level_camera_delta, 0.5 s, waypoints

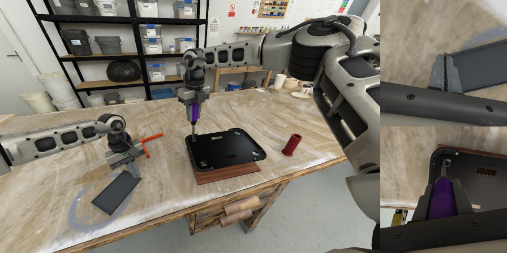R 14 271 455, -1 100 0, 82 1 57, 29. L -204 425 299, 17 98 -14, -80 5 -60, 2. Base. Head -20 35. Camera 484, 0 57 82, 100 0 0

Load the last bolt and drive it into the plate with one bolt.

R500504500500500500472 L527491493489460493498 B500500500 E500500
